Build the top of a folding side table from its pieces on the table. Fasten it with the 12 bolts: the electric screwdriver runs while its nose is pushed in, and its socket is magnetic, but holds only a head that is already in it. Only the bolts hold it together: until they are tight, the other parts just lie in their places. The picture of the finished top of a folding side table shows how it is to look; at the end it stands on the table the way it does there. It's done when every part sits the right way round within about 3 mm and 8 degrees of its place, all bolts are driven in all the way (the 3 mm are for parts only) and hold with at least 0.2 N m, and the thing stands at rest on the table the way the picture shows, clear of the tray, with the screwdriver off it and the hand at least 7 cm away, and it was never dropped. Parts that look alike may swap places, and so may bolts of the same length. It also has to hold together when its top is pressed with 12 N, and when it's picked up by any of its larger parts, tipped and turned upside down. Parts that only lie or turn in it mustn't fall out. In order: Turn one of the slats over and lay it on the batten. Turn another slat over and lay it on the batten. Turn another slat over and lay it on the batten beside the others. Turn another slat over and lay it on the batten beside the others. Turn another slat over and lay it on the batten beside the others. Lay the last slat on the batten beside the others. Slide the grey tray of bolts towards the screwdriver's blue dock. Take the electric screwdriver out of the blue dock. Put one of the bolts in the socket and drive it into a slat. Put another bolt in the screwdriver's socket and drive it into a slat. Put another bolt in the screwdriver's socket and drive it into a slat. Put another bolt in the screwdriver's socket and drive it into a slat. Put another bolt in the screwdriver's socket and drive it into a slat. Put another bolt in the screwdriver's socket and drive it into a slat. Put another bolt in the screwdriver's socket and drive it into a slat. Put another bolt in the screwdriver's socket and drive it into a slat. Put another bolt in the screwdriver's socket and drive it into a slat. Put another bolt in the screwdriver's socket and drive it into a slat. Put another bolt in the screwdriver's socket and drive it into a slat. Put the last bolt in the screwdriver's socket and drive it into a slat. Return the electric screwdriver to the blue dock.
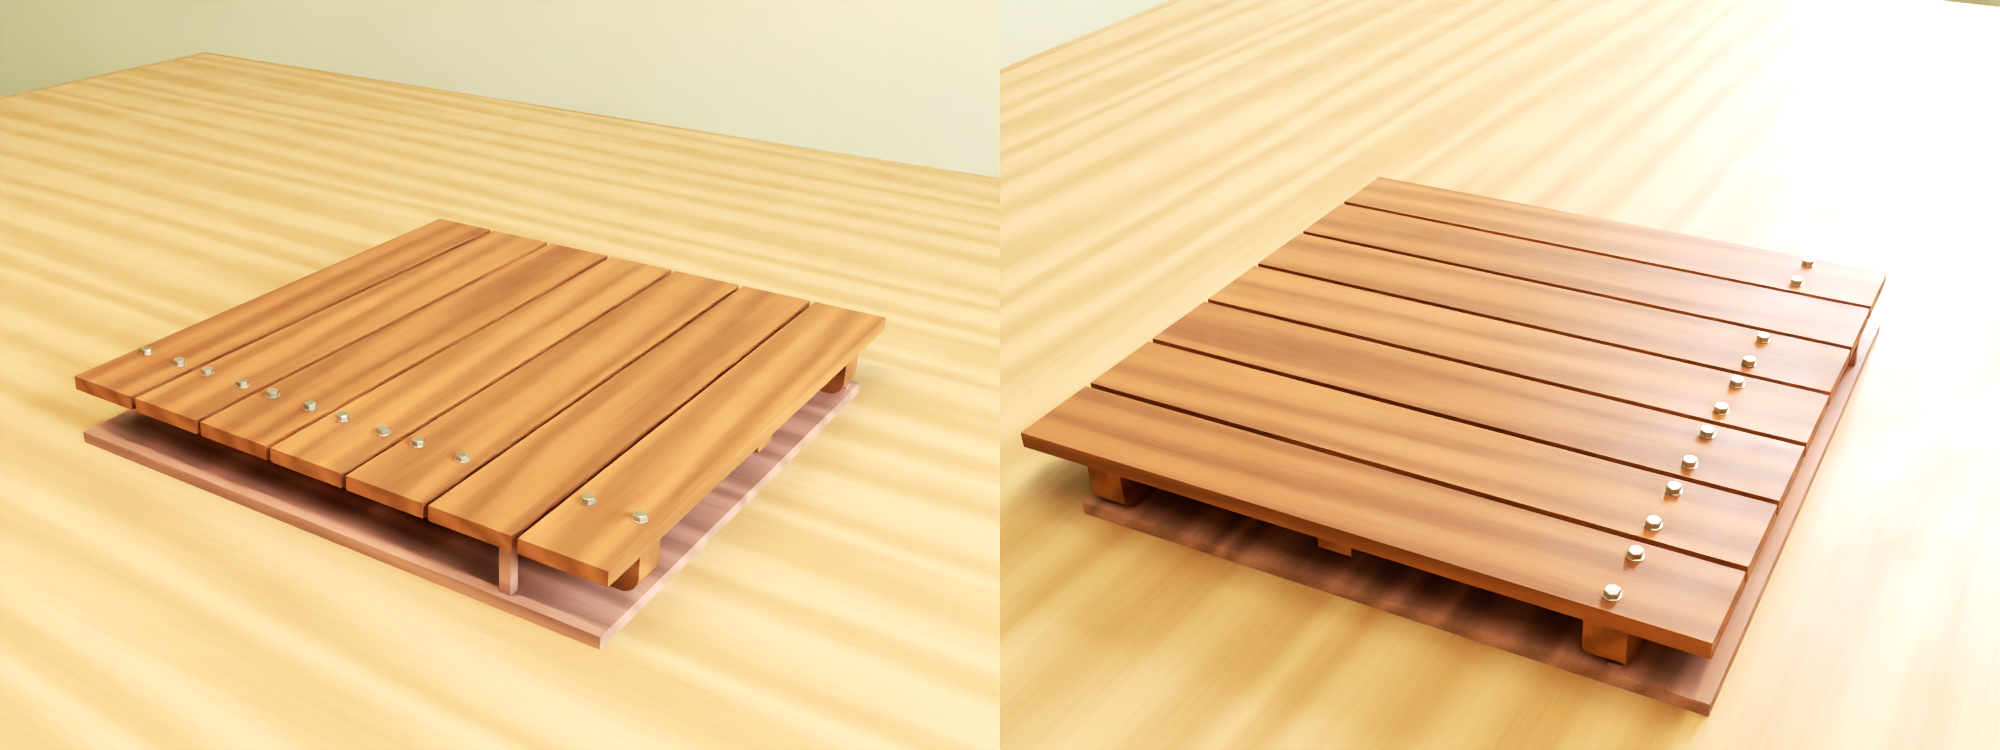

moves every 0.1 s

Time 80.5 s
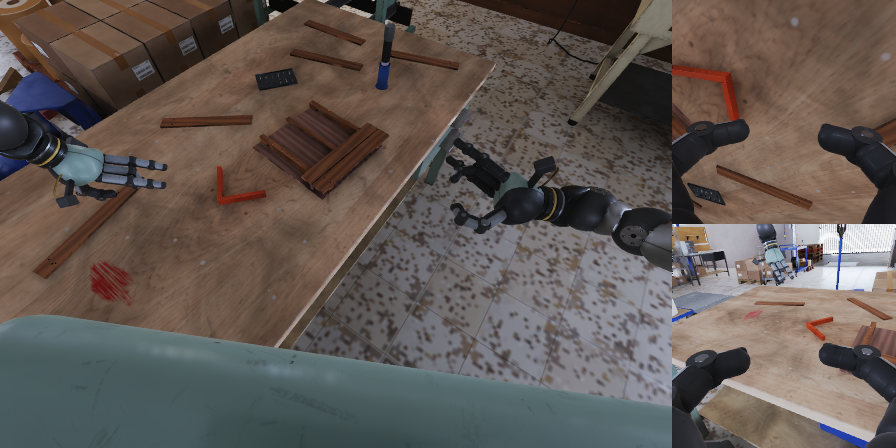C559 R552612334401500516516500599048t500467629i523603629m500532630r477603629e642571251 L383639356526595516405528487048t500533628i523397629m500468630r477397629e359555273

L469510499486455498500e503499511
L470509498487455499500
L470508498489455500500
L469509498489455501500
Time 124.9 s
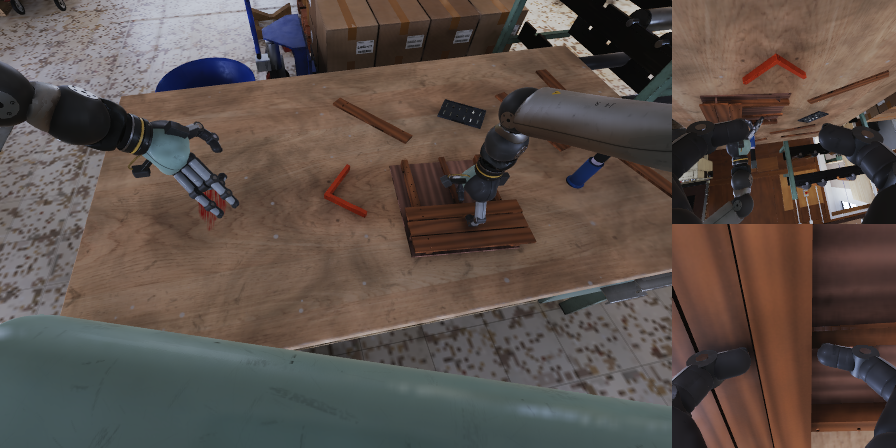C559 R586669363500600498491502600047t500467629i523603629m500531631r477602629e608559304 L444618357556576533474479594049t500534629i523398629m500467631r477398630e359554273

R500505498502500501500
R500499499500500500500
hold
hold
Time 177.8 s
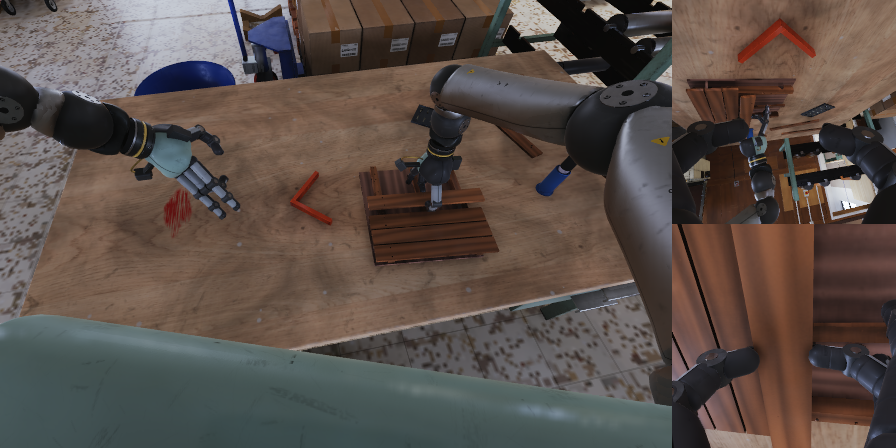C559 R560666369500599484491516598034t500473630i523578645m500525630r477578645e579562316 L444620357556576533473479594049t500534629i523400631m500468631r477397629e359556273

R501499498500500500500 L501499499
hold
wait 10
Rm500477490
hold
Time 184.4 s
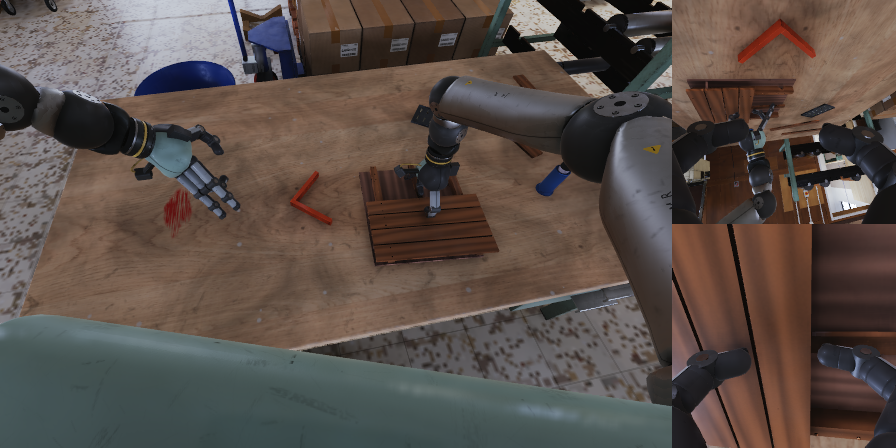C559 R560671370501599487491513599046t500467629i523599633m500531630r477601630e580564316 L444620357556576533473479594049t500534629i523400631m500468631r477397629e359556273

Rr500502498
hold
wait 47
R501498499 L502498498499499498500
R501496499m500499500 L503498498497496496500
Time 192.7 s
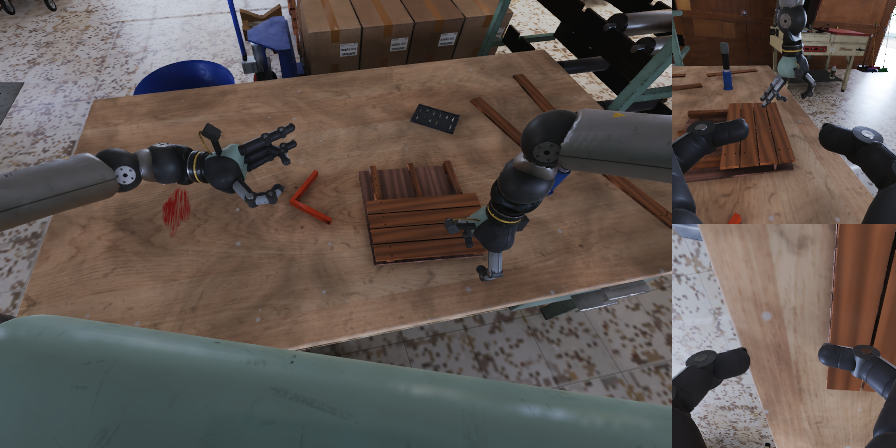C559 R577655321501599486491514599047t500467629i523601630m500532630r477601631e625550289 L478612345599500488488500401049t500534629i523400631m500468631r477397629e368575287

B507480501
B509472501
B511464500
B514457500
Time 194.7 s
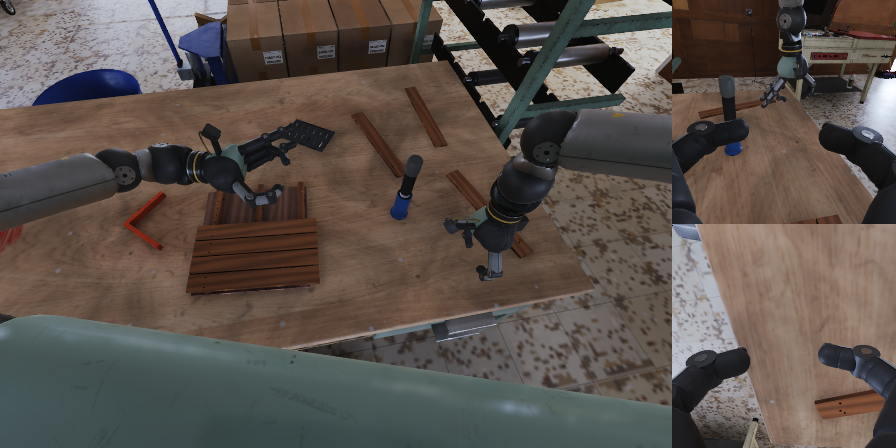C559 R575655321500599486491514599047t500467629i523601630m500532630r477601631e623550288 L477612345599501488488500401049t500534629i523400631m500468631r477397629e365575287

L496500499 B504487501
hold
hold
hold
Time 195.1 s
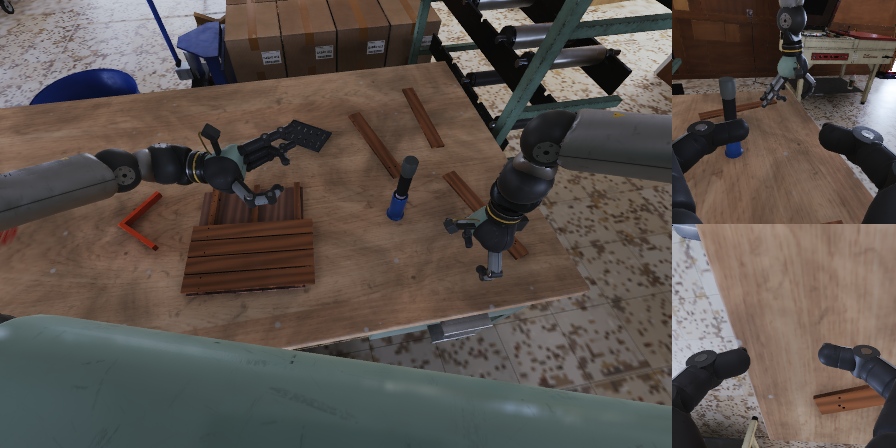C559 R576655321501599486491514599047t500467629i523601630m500532630r477601631e625550289 L477612345599500488488500401049t500534629i523400631m500468631r477397629e367575287

hold
hold
hold
hold
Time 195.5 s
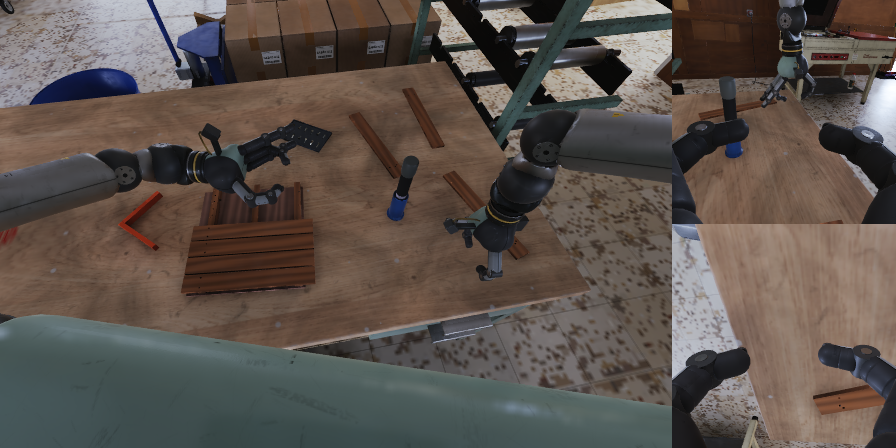C559 R576655321501599486491514599047t500467629i523601630m500532630r477601631e625550289 L477612345599500488488500401049t500534629i523400631m500468631r477397629e367575287

hold
hold
hold
hold
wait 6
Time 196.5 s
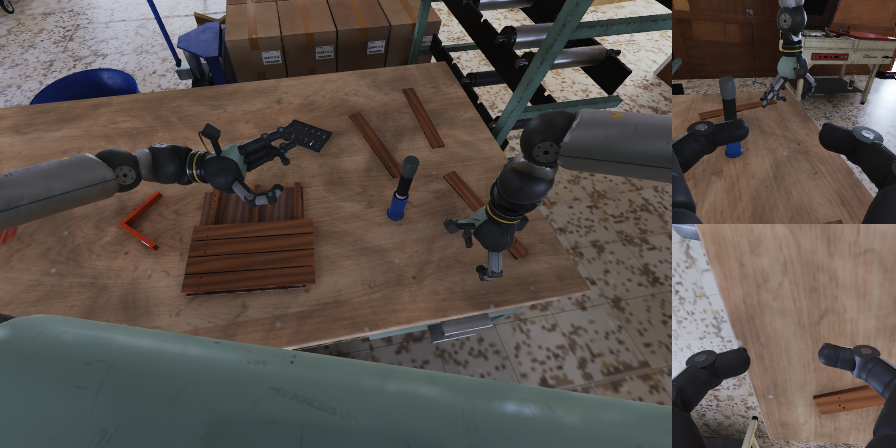C559 R576655321501599486491514599047t500467629i523601630m500532630r477601631e625550289 L477612345599500488488500401049t500534629i523400631m500468631r477397629e367575287

R501499500500499500500
R503499503500495501500
R506499508501489502500
R510500513501481503500
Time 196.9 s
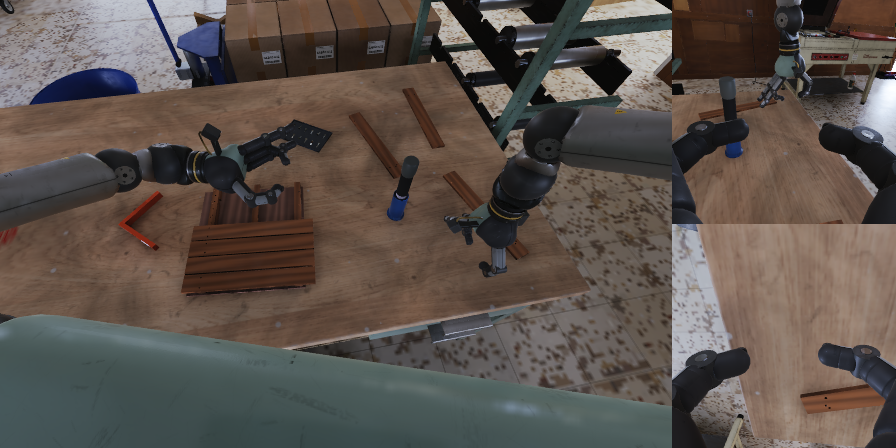C559 R577655323501599487482513598047t500467629i523601630m500532630r477601631e625550289 L477612345599500488488500401049t500534629i523400631m500468631r477397629e367575287

R514500519502473503500
R519500526502465504500
R522500530502460505500e494492506
R523500532503457505500
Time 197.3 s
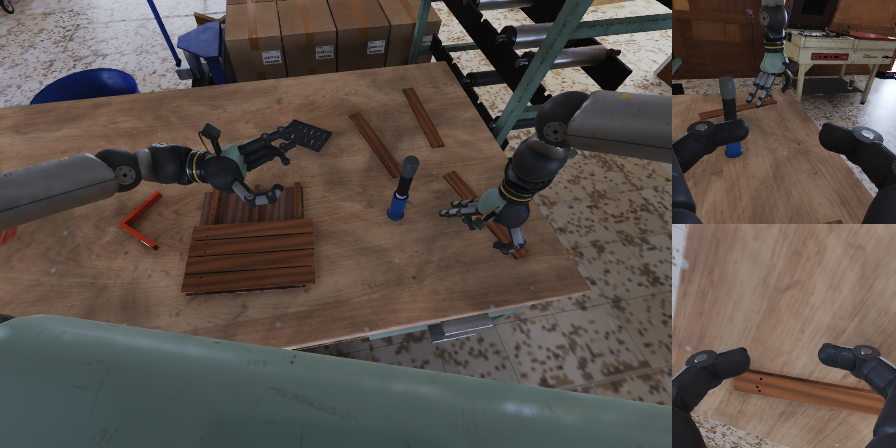C559 R586655336500600490431507572047t500467629i523601630m500532630r477601631e624548290 L477612345599500488488500401049t500534629i523400631m500468631r477397629e367575287

R523499533504455504500
R523499533504454504500
R523499532503456503500
R522499530503459502500e490504510
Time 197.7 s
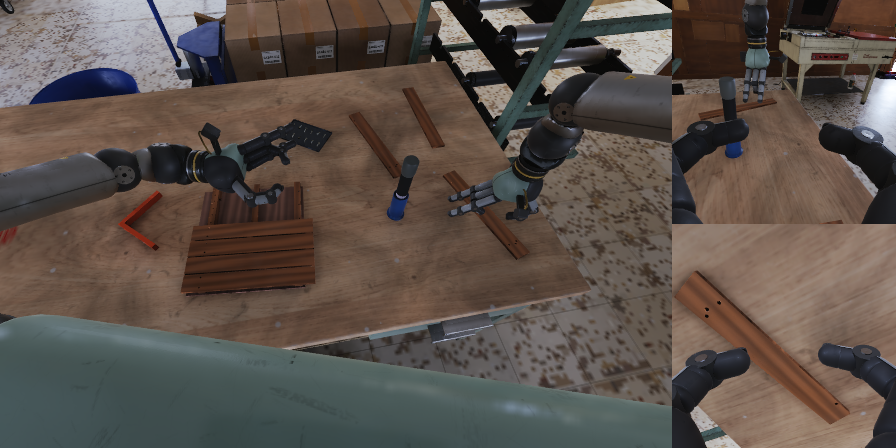C559 R596655351499600495401500514047t500467629i523601630m500532630r477601631e620545294 L477612345599500488488500401049t500534629i523400631m500468631r477397629e367575287

R519499527504463502500e492509508
R517500522503468501500
R514499519503473501500
R511499516502478501500e492505508
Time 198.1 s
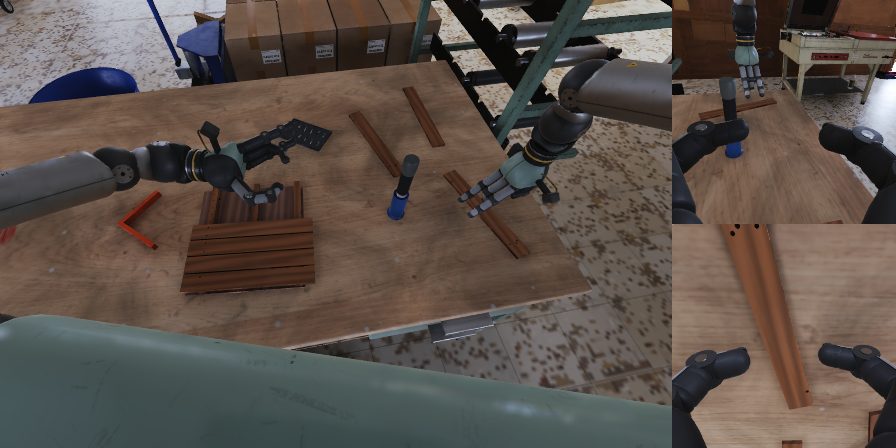C559 R603654361498600498405498468047t500467629i523601630m500532630r477601631e617546297 L477611345599500488488500401049t500534629i523400631m500468631r477397629e367575287

R508499511502484500500
R506499506501490500500
R503498504501494500500
R501499501
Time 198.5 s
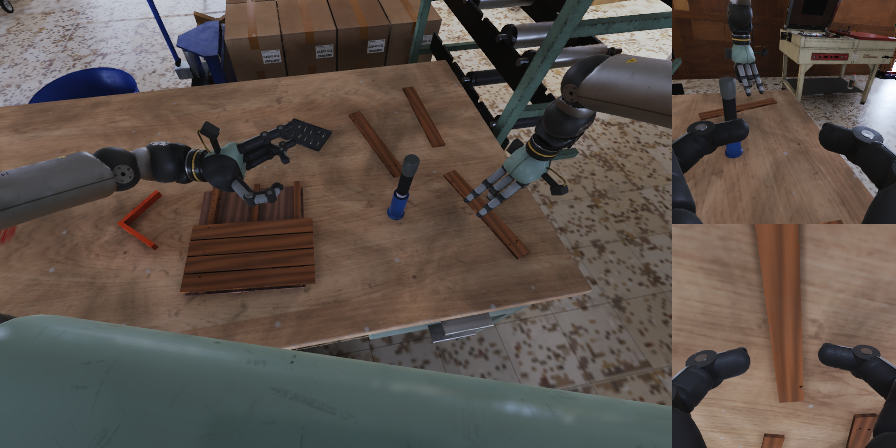C559 R605654364498600499411498455047t500467629i523601630m500532630r477601631e615547298 L477611345599500488488500401049t500534629i523400631m500468631r477397629e367575287

hold
hold
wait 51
R500503498
R500508498
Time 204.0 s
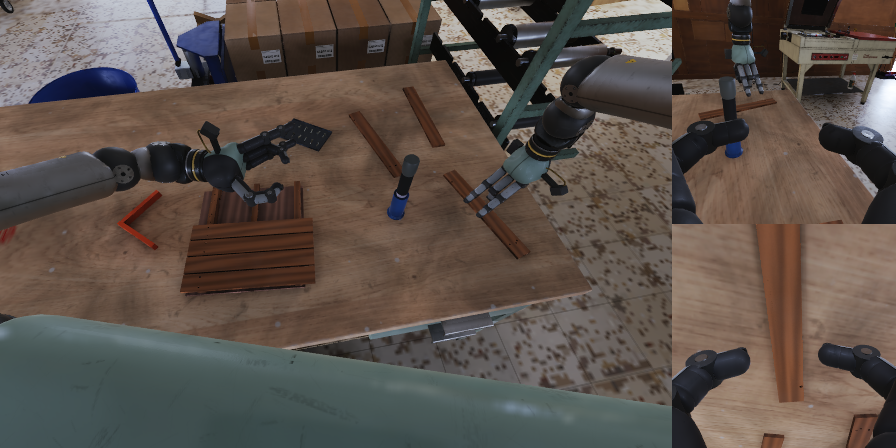C559 R605655364498600499411498455047t500467629i523601630m500532630r477601631e615548298 L477611345599500488488500401049t500534629i523400631m500468631r477397629e367575287

R500516497e498517503
R500524497500500499500 Le501501502
R501530496
R499530496
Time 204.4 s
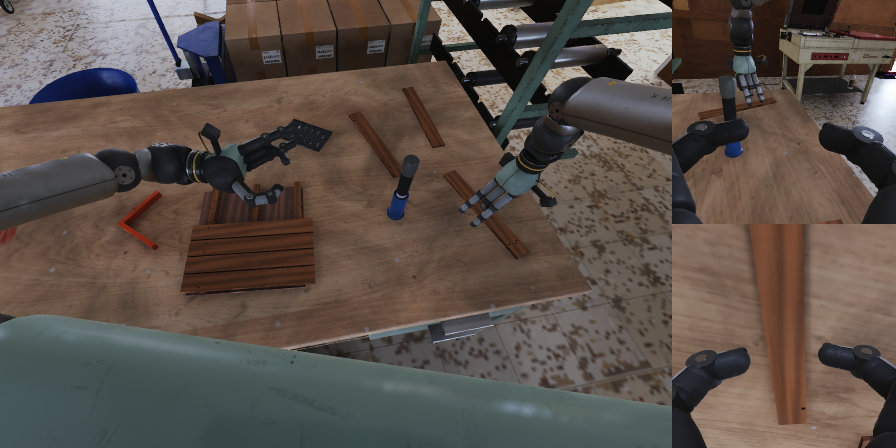C559 R605665363499600499410499455047t500467629i523601630m500532630r477601631e614556299 L477611345599500488488500401049t500534629i523400631m500468631r477397629e367575287

R499524498
R500520498
R501513498
R501508499501500500500e496503503
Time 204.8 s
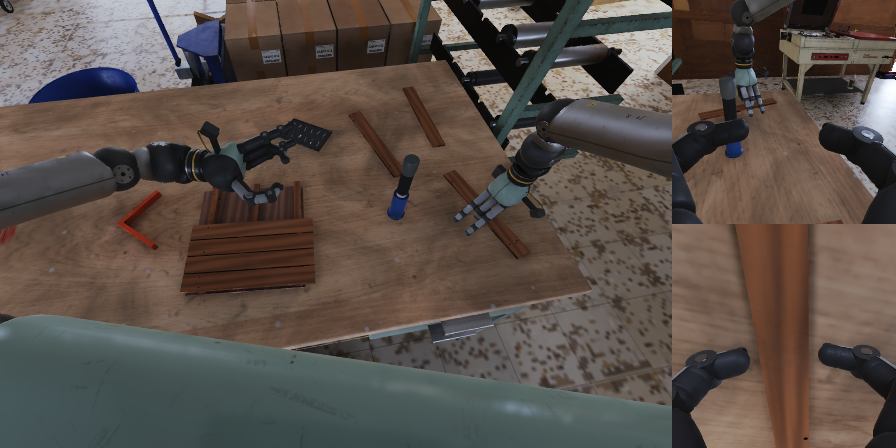C559 R605674363499600499410499455047t500467629i523601630m500532630r477601631e613562300 L477611345599500488488500401049t500534629i523400631m500468631r477397629e367574287

R500503499
hold
hold
hold
hold
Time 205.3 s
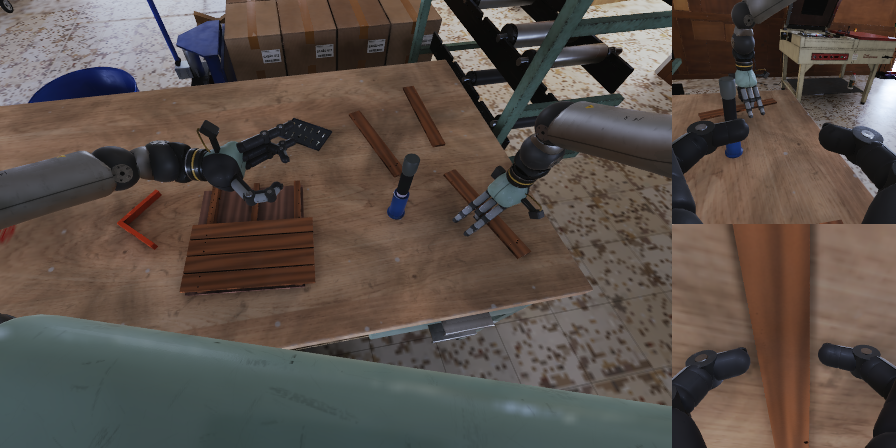C559 R605674363499600500410499455047t500467629i523601630m500532630r477601631e612561300 L477610345599500488488500401049t500534629i523400631m500468631r477397629e367574287

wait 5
R500500499
R500502499
R500504499
R500505499
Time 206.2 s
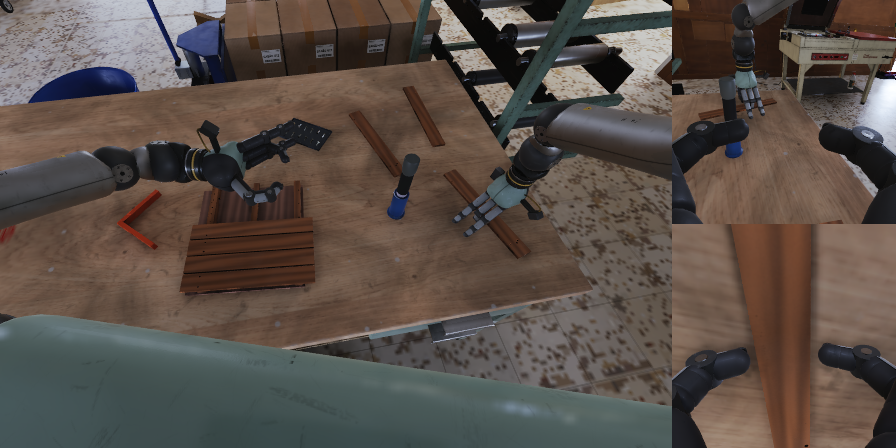C559 R605676363499600500410499455047t500467629i523601630m500532630r477601631e612562300 L477610345599500488488500401049t500534629i523400631m500468631r477397629e367574287

R500505499
R501505499
R501505498
R500505498
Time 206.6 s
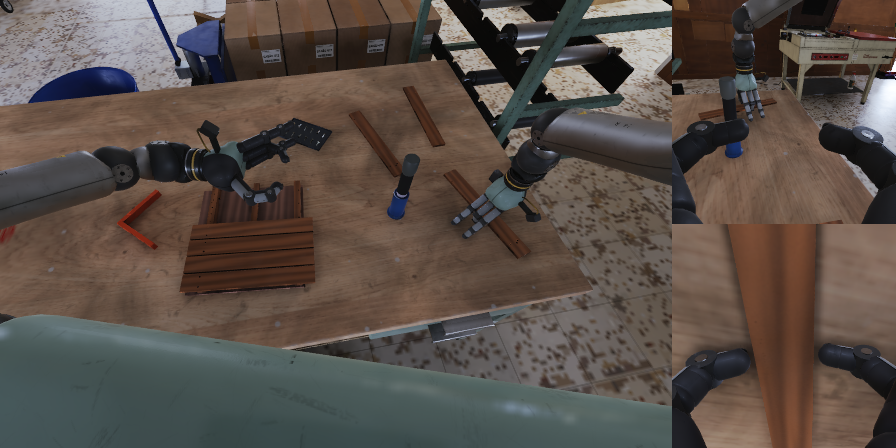C559 R605678363499600500410499455047t500467629i523601630m500532630r477601631e611563301 L477610345599500488488500401049t500534629i523400631m500468631r477397629e367574287

R500499499
hold
hold
R500499498
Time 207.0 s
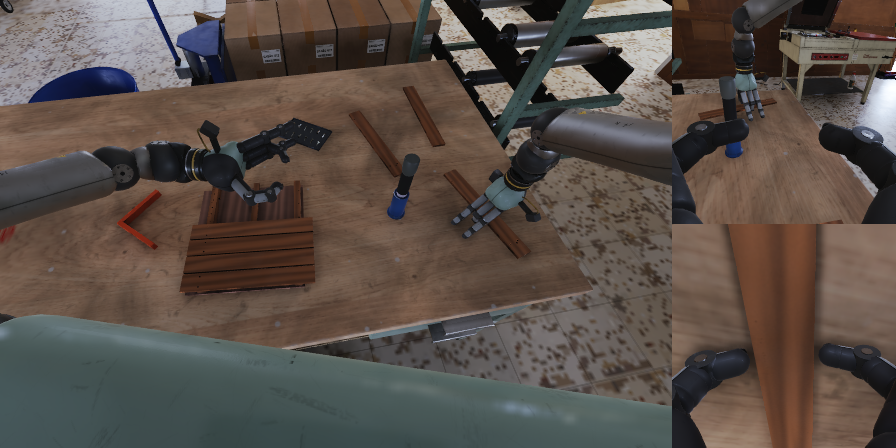C559 R605678363499600500410499455048t500466629i523601630m500532630r477601631e611563301 L477610345599500488488500401049t500534629i523400631m500468631r477397629e367574287

hold
hold
Rm500499500r500502498
R501500499t500504500m500496500
Rt500507500m500492500
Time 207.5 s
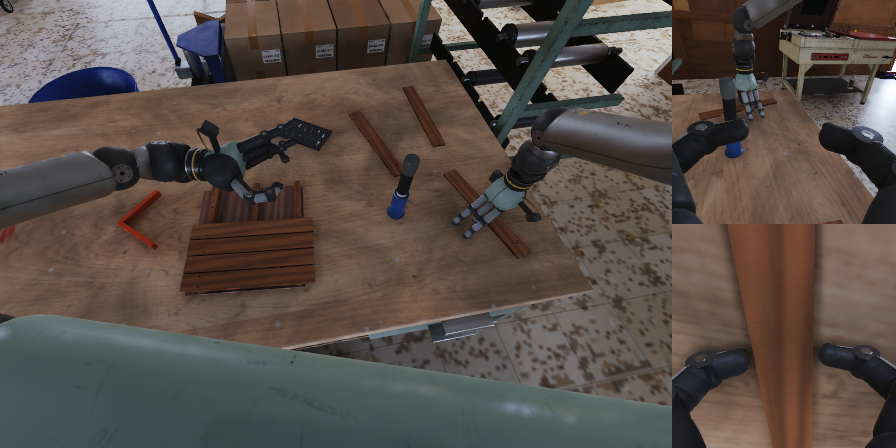C559 R605678363499600500410499455047t500467629i523601630m500531630r477601631e612563301 L477610345599500488488500401049t500534629i523400631m500468631r477397629e367574287

R500501498t500510500m500490500r500502498
Rt500512500m500489500
Rt500504499i500500499m500495498r500501499
Rt500509496i500498502m500485493r500499501
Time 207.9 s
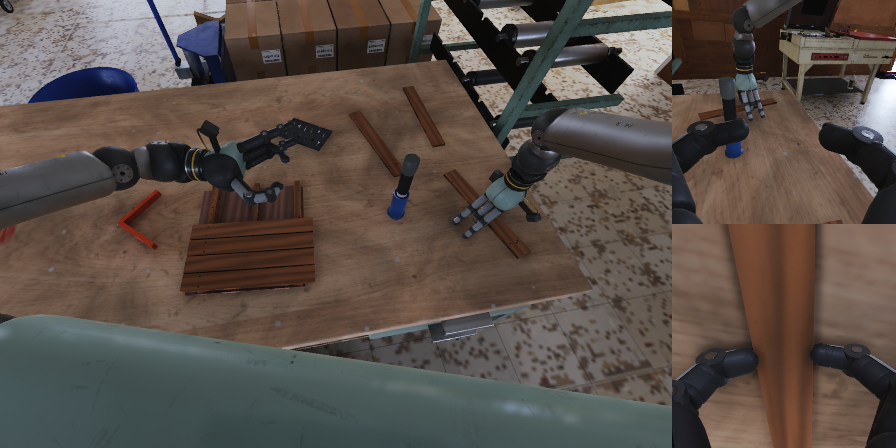C559 R605677363499600500410499455036t500472630i523601631m500526631r477600631e612563301 L477610345599500488488500401049t500534629i523400631m500468631r477397629e367574287

Rt500514492i500495504m500477486r500496503
Ri500494505m500476487r500493505
Rt500516492i500492506m500475487r500493506
Ri500494505m500476488
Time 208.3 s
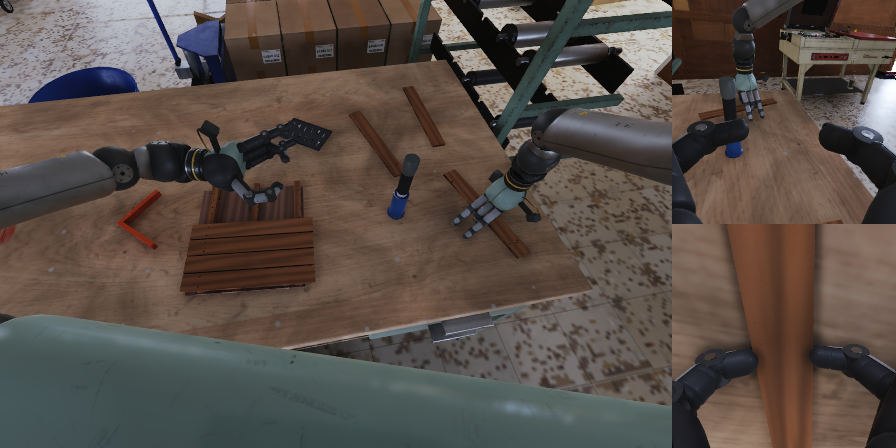C559 R605678363499600500410499455035t500473629i523597634m500525630r477597634e612563301 L477610345599500488488500401049t500534629i523400631m500468631r477397629e367574287

Ri500493505r500494505
R501501499r500494505
Ri500493505r500493505
Rr500493505
R502499500
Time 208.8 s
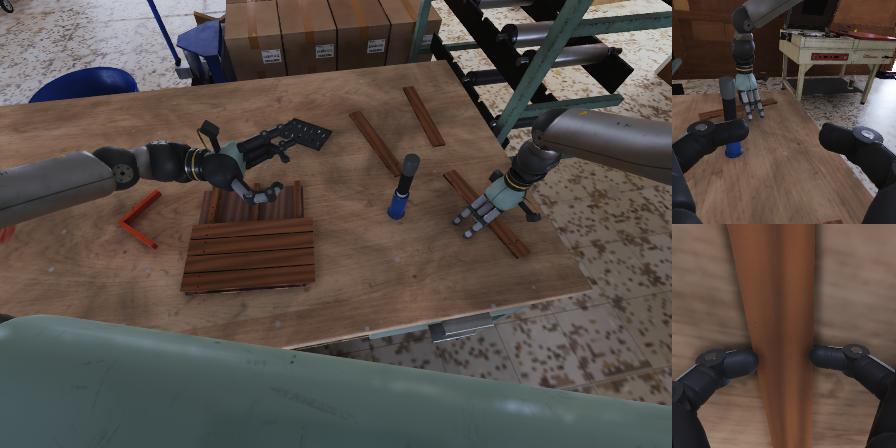C559 R605677363498600499411497455035t500473629i523595636m500525630r477595636e612563301 L477610345599500488488500401049t500534629i523400631m500468631r477397629e367574287

R502496500i500493505 L501498499
R502490499 L502498499
R501482499i500494504 L503499498
R500471499r500497502 L505499498
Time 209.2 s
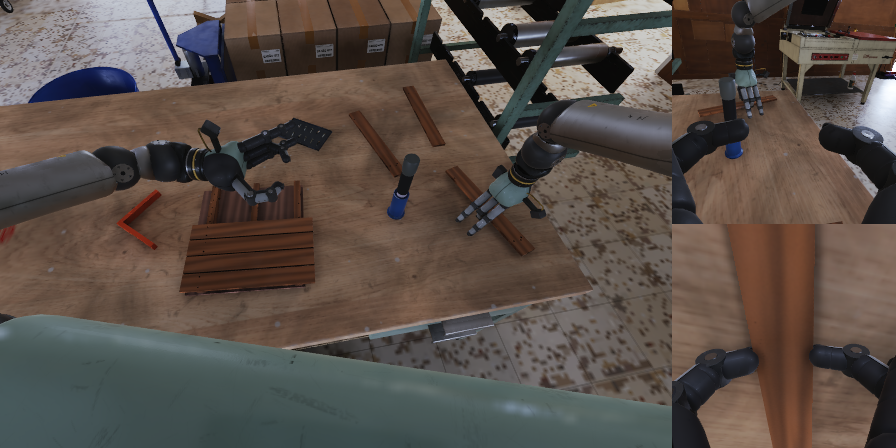C559 R605672363499600500410499455035t500473629i523588640m500525630r477589640e613560300 L478610344599500488488500401049t500534629i523400631m500468631r477397629e367574287

R498462498501499501500 L505499498
R494460492501496507500i500498501r500498501 L506499498
R488462486502492513500i500498501 L508499497
R484469482503489518500i500498501r500499501 L510499497
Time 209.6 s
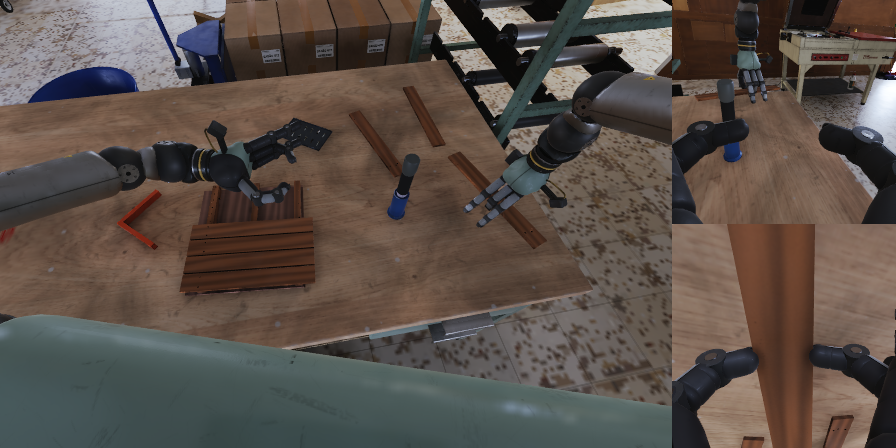C559 R602657360489599501414491450035t500473629i523586642m500525630r477587641e621551293 L481610344599500488488500401049t500534629i523400631m500468631r477397629e368575288

R481474480505486522500i500498501r500497501 L510499497
R480477479507485524500i500498501r500498501 L511499498
R480477479508486524500t500516492i500498501r500499500e522500469 L511499498
R480478479509487523500i500498501r500497501 L512500498
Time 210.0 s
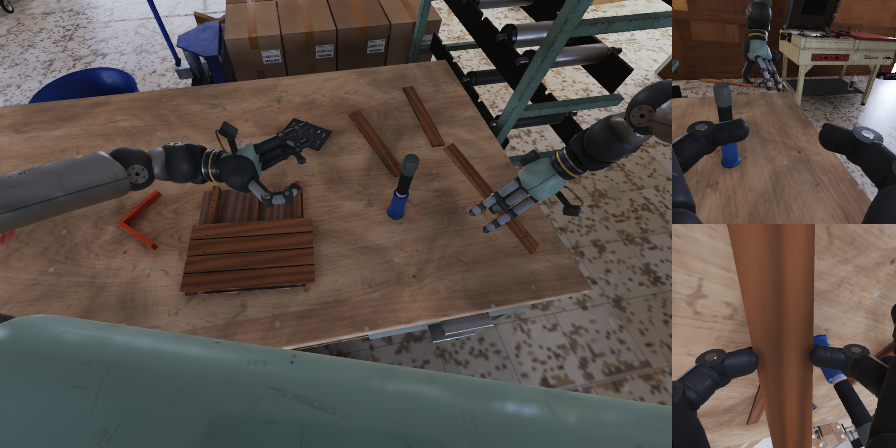C559 R593647352457590505432472432035t500473629i523584643m500525630r477585642e632550278 L485610344599500488488500401049t500534629i523400631m500468631r477397629e369577290

R478478478510487523500i500498501 L513500497
R478479477511488523500i500498501r500496502 L514500497
R479479479512489523500i500498501r500495502 L513499497
R479479479513490523500 L513499497
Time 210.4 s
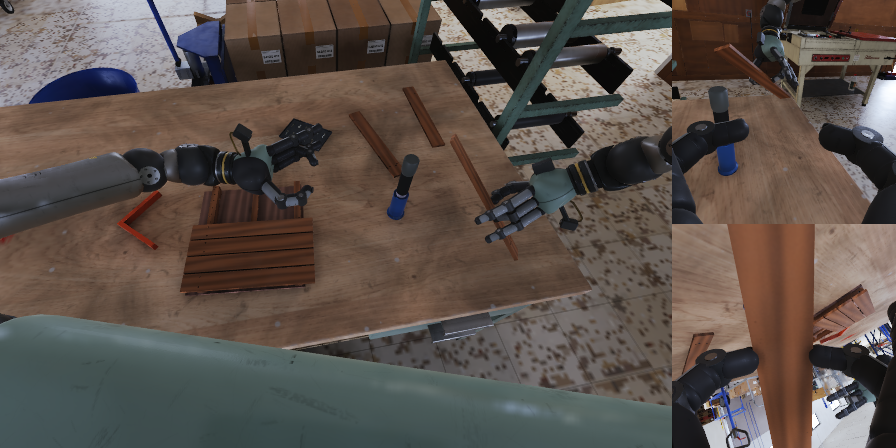C559 R583637343429570508457466416035t500473629i523582644m500525630r477581644e639554265 L491611343599500488488500401049t500534629i523400631m500468631r477397629e371579292

R478478479515491523500 L513500498
R478478478516492523500i500499500 L511500498
R478479478516493523500 L510499498
R479479479516494522500i500498500 L510499498
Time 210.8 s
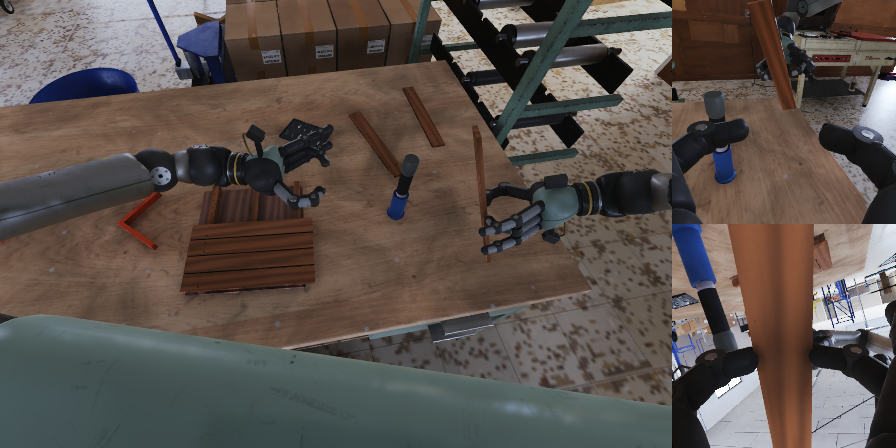C559 R573627334409540511478476405034t500473629i523580644m500525630r477578645e643559253 L496611343599500488488500401049t500534629i523400631m500468631r477397629e373581294

R478479479516495522500i500497501 L509499498
R474480480517497522500m500476489 L508500498
R468481484516499520500t500517491 L508500498
R459486495512499515500 L507500498
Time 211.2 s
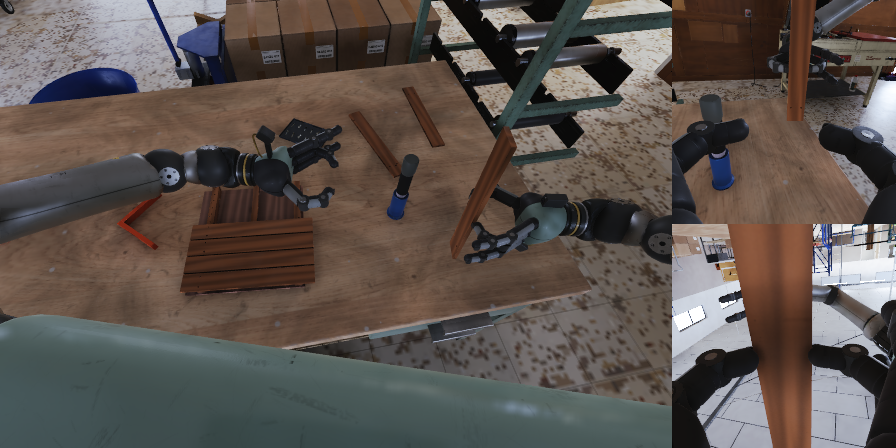C559 R561618326401508512488495401034t500473629i523578645m500525630r477578645e644565247 L500611342599500488488500401049t500534629i523400631m500468631r477397629e375583296

R452492508506500509500 L506499498
R450497517e490514532 L505499499
R451498519 L505500499
R454498518 L505499498
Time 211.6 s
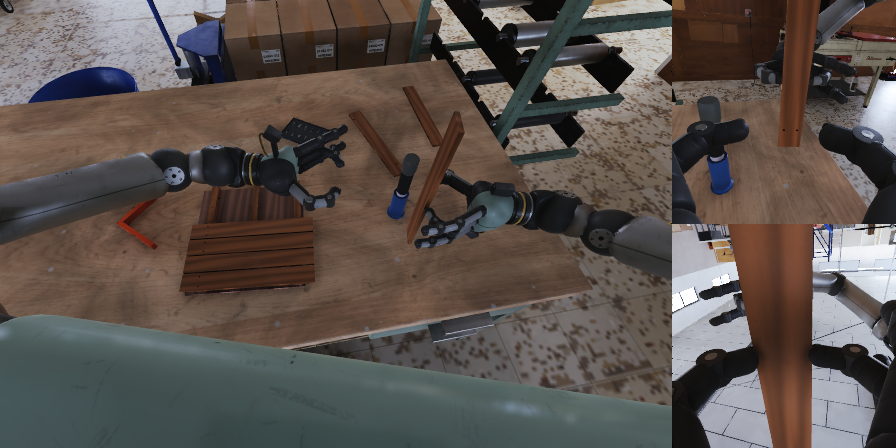C559 R540615332401499511489499401034t500473629i523577645m500525630r477578645e640571258 L503610342599500488488500401049t500534629i523400631m500468631r477397629e376584297

R455499516 L505498498
R458499513 L504499498e503499504
R463499510 L503499498
R470500506 L502499498
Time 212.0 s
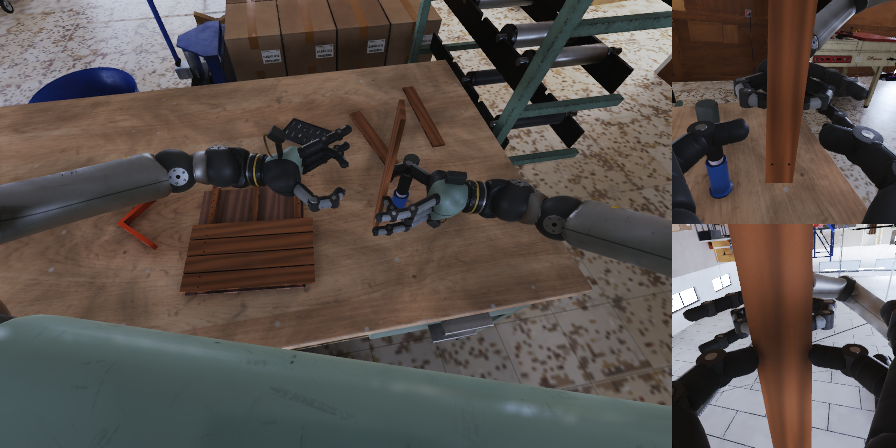C559 R521615339401499511489499401034t500473629i523577645m500525630r477578645e634576270 L505610341599500488488500401049t500534629i523400631m500468631r477397629e377584298

R477501502 L502500499
R484499500501500500500
R491499500 L501499499
R496499500 L501499498
